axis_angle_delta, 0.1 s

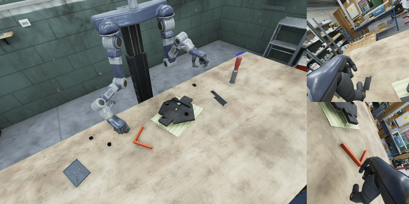R 432 -409 50, 16 -17 -97, 75 66 1, 20, tips 17 22 106, 17 72 108, 6 44 74, -10 40 66, -21 39 59. L 441 230 279, 32 0 -95, -86 -42 -29, 19, tips 17 -23 106, 17 -71 108, 6 -44 74, -10 -40 66, -22 -39 60. Base. Camera 1070 -433 829, -67 30 -68, 50 86 -12

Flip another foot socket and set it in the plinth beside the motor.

right position: -0.2 -4.8 -0.7; rotation: -0.84 -0.52 0.16 3.1; thumb: 0.0 0.0 0.0; index: 0.0 0.0 0.0; middle: 0.0 0.0 0.0; ring: 0.0 0.0 0.0; little: 0.0 0.0 0.0
left position: 0.0 0.0 0.0; gripper: 1.9; index: 0.0 0.0 0.0; middle: 0.0 0.0 -0.1; ring: 0.0 0.0 0.0; little: 0.0 0.0 0.0
